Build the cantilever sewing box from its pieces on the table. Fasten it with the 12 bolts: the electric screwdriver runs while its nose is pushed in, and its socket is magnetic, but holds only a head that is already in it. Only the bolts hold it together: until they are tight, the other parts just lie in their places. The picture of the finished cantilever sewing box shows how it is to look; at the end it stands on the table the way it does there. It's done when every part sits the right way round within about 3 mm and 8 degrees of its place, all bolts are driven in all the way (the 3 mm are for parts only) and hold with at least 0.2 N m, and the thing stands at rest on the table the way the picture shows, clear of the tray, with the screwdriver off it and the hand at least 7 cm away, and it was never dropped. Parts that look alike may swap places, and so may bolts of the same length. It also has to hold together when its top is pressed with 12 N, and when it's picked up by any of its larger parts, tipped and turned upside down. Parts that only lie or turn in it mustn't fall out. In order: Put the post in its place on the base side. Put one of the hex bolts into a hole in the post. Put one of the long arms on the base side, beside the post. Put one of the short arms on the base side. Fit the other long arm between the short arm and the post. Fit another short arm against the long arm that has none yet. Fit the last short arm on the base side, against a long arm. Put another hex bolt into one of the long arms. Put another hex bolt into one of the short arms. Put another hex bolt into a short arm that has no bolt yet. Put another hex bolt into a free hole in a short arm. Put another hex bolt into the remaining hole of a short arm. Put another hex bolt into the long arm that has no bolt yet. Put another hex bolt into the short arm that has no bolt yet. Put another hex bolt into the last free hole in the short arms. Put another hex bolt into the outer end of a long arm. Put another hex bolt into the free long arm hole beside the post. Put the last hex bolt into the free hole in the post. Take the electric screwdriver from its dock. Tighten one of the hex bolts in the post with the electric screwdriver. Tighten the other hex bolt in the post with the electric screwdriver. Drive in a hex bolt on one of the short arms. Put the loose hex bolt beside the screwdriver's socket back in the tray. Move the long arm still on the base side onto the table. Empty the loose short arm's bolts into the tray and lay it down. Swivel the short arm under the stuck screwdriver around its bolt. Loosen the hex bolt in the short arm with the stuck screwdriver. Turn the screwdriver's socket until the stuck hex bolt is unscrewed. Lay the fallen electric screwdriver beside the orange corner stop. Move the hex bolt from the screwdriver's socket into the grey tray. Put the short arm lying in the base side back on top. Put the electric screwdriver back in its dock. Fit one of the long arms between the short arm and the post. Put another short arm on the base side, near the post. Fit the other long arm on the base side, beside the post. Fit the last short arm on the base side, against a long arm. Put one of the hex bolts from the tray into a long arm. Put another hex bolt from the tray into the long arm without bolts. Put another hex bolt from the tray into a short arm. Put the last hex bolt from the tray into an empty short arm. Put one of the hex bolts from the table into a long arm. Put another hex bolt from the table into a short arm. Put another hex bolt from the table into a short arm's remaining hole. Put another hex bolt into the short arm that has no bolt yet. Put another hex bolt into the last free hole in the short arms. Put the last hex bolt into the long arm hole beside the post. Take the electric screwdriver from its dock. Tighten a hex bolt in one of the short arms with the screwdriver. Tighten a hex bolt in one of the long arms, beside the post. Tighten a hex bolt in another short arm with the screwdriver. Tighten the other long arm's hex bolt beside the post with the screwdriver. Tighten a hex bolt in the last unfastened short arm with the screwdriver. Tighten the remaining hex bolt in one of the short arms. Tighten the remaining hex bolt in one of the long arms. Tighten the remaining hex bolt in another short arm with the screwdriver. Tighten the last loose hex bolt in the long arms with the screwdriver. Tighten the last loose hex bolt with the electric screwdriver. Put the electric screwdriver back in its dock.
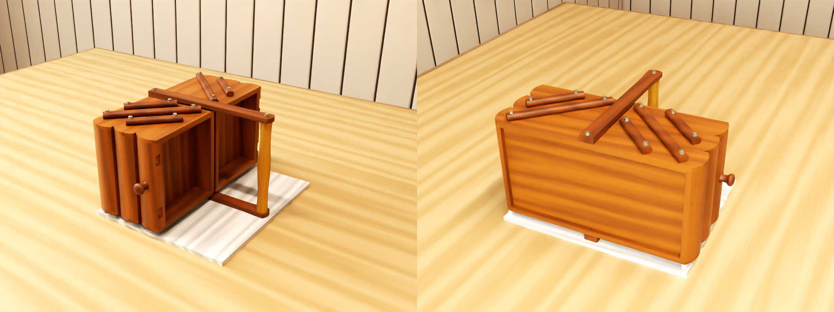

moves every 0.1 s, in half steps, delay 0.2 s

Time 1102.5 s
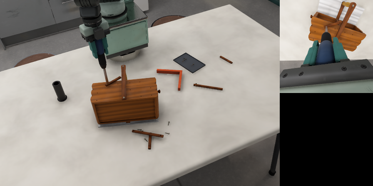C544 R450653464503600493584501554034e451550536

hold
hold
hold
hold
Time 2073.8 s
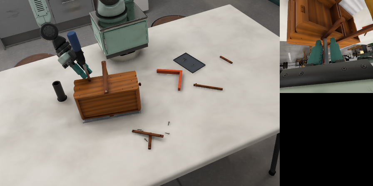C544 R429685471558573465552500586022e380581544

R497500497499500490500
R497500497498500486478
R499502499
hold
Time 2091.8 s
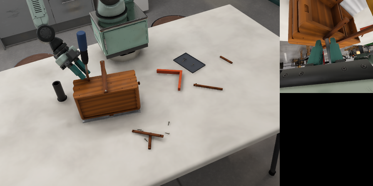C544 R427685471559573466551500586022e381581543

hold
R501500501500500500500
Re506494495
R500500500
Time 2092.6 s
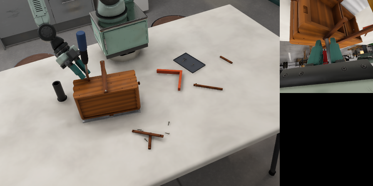C544 R427685471558573465552500586022e381580543

hold
hold
hold
hold
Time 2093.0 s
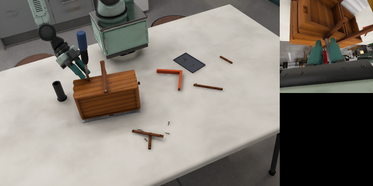C544 R427685471558573465552500586022e381580543

hold
hold
hold
hold
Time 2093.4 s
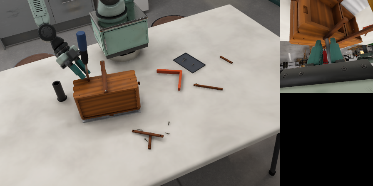C544 R427685471558573465552500586022e381580543

hold
hold
hold
hold
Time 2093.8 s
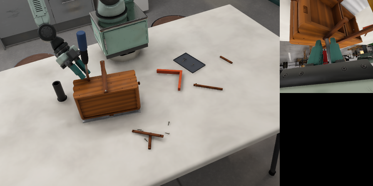C544 R427685471558573465552500586022e381580543

hold
hold
hold
hold
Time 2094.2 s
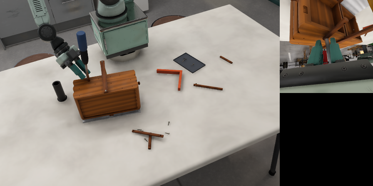C544 R427685471558573465552500586022e381580543

hold
hold
hold
hold
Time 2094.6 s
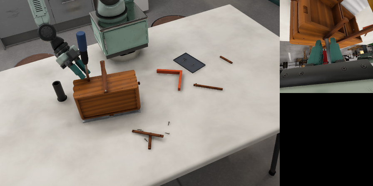C544 R427685471558573465552500586022e381580543

R501500501501500504500
R503500503501500513478
R501498501500500511500
R500498500500500506500
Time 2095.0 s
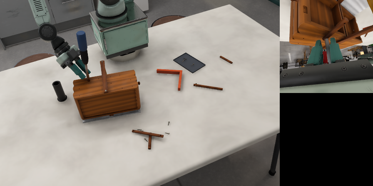C544 R428685471555576465551502586022e383578542

hold
hold
hold
hold
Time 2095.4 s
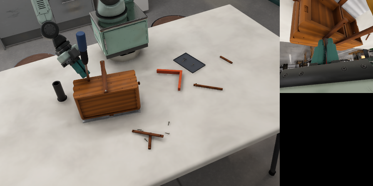C544 R427685471553577465551503586010e385577542

R501500499499492499500
R501500499499476499500
R503500497499466499500
R503500497500466500500
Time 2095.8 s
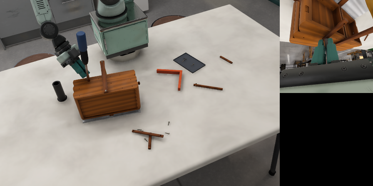C544 R427685471556577469544504590010e385577541

R503500497500466500500
R503502497499464499500
R504502499499464499500
R504502499500464500500
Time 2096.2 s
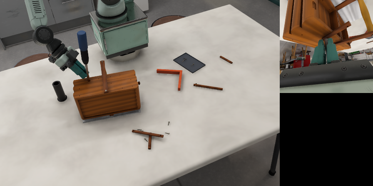C544 R427685471562577485519504598010e386580535

R504502499500464500500
R504502499500466497500
R504502499500466497500
R504502499500464500500
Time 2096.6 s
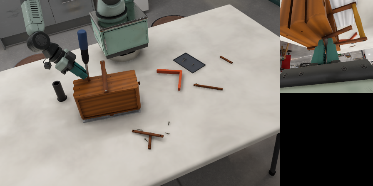C544 R427685471564577502493504600010e386583529

R504500499500464500500
R504500499500464500500
R506502500499464499500
R506502500499466499500
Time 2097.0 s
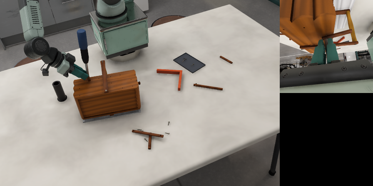C544 R427685471560577519466503594010e388587522

R504502499499466499500
R504502499500464500500
R504502502501464499500
R504502502501464499500
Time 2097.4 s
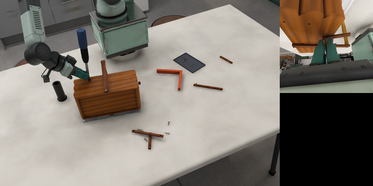C544 R428685470553577534442504582010e391591515

R504502502500464500500
R504502502500464500500
R504502502500464497500
R504502502500466497500
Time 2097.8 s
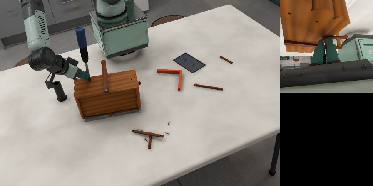C544 R428685470542577547422503563010e395594509

R503502503501466499500
R503502503501464499500
R503500503501464499500
R501500504500464500500
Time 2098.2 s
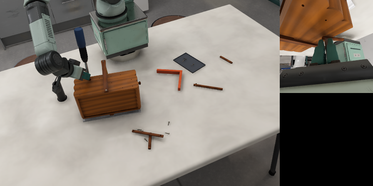C544 R428685470529577557409504540010e399596504

R501502504500474500500
R500502503503488500514
R500502503503498500512
hold
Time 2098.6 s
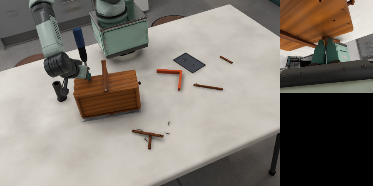C544 R429685470517577561403504523011e402597502

hold
hold
R499500499504508502500
R497500497511522503500
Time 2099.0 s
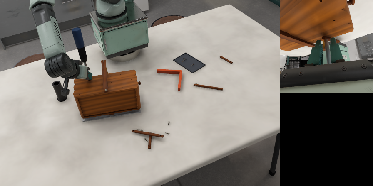C544 R429685471517577562403504523022e402597501

R499500499513530502500
R499500499506534500500
R499500501503534500500
R499500501500532500500
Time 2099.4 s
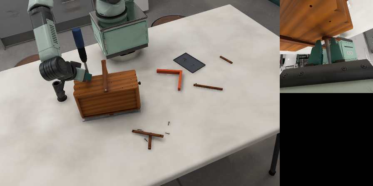C544 R428685470529573562409500542022e400599502

R499500501500532500500
R500500500500532500500
R500500500500534500500
R499500501500534500500
